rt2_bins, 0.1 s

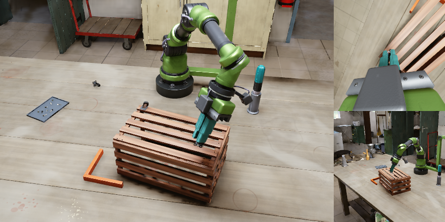R 562 151 228, 30 -31 -90, -78 -63 -4, 9. Camera 1207 175 805, -78 -14 -61, -17 99 -1

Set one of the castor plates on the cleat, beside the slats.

0 131 133 122 124 129 135 238
